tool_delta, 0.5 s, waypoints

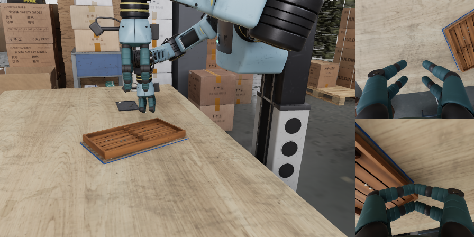R -109 363 1111, 10 99 2, 1 -2 100, 0, tips 19 -4 108, 19 4 108, -19 5 109, -19 -5 109. L -87 134 637, 0 100 0, -10 0 99, 29, tips 19 22 130, 19 -23 131, -19 -23 131, -19 23 131. Base. Camera 411, 1 32 95, 100 -2 0

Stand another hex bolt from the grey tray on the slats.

R440411508492494430500t500503498i500496497m500495496r500505496 L501500500500500500499t500501500i500501500m500500500r500499500 B500500501
